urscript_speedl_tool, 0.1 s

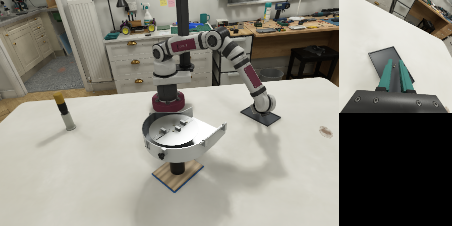R 359 579 843, 25 61 75, 93 -35 -3, 18. Camera 613, -5 56 83, 100 9 0

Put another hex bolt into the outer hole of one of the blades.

speedl(in_tool([0.000, 0.003, -0.006, -0.56, 0.28, 1.03]), a=5)
rq_move(182)
